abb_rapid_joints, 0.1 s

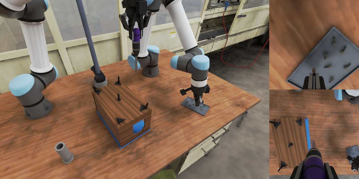R joints 49 16 56 72 90 49, 350 114 1214, 0 1 -100, 0 100 1, 34. L joints -12 13 129 150 98 44, 543 421 811, 12 17 -98, -84 55 0, 2. Camera 861 -183 1394, -67 38 -64, 50 87 -2
T_ROB_R: MoveAbsJ [48.6,16.1,55.8,72.1,89.6,48.7], vmax, fine, tool0;
T_ROB_R: g_MoveTo 33.6;
T_ROB_L: MoveAbsJ [-12.0,12.7,128.9,150.4,98.4,44.3], vmax, fine, tool0;
T_ROB_L: g_MoveTo 1.7;

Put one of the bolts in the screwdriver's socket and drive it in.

T_ROB_R: MoveAbsJ [48.6,16.1,55.6,72.0,89.6,48.7], vmax, fine, tool0;
T_ROB_R: g_MoveTo 23.8;
T_ROB_L: MoveAbsJ [-12.0,12.7,128.8,150.2,98.4,44.4], vmax, fine, tool0;
T_ROB_L: g_MoveTo 0.0;
